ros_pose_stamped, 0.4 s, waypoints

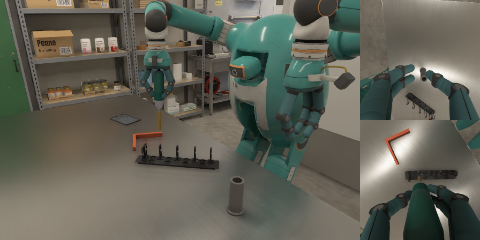R 492 -60 1021, 2 1 -100, -77 64 -1, 26, tips 0 -22 145, 12 22 146, -12 20 146. L 424 433 1041, 0 0 -100, 100 0 0, 22, tips 0 20 145, 12 -19 147, -12 -18 146. Base. Camera 883 732 1259, -48 -80 -36, -85 52 -2
right_pose: {position: {x: 0.4923, y: -0.0598, z: 1.0208}, orientation: {x: -0.423, y: 0.906, z: -0.002, w: 0.010}}
right_gripper: {position: 0.0261}
right_thumb: {thumb_x: 0.0000, thumb_y: -0.0222, thumb_z: 0.1448}
right_index: {index_x: 0.0115, index_y: 0.0217, index_z: 0.1461}
right_middle: {middle_x: -0.0115, middle_y: 0.0203, middle_z: 0.1464}
left_pose: {position: {x: 0.4245, y: 0.4333, z: 1.0409}, orientation: {x: 0.707, y: 0.707, z: 0.000, w: 0.001}}
left_gripper: {position: 0.0218}
left_thumb: {thumb_x: 0.0000, thumb_y: 0.0203, thumb_z: 0.1450}
left_index: {index_x: 0.0115, index_y: -0.0188, index_z: 0.1466}
left_middle: {middle_x: -0.0115, middle_y: -0.0184, middle_z: 0.1462}
base: {forward: 0.0000, left: 0.0000, turn_left: 0.000}

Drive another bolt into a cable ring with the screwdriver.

right_pose: {position: {x: 0.5116, y: -0.0807, z: 0.9775}, orientation: {x: -0.494, y: 0.869, z: 0.035, w: -0.009}}
right_gripper: {position: 0.0112}
right_thumb: {thumb_x: 0.0000, thumb_y: 0.0044, thumb_z: 0.1334}
right_index: {index_x: 0.0115, index_y: -0.0014, index_z: 0.1372}
right_middle: {middle_x: -0.0115, middle_y: 0.0000, middle_z: 0.1387}
left_pose: {position: {x: 0.4246, y: 0.4332, z: 1.0411}, orientation: {x: 0.707, y: 0.707, z: 0.000, w: 0.001}}
left_gripper: {position: 0.0220}
left_thumb: {thumb_x: 0.0000, thumb_y: 0.0195, thumb_z: 0.1450}
left_index: {index_x: 0.0115, index_y: -0.0186, index_z: 0.1465}
left_middle: {middle_x: -0.0115, middle_y: -0.0185, middle_z: 0.1462}
base: {forward: 0.0000, left: 0.0001, turn_left: 0.000}
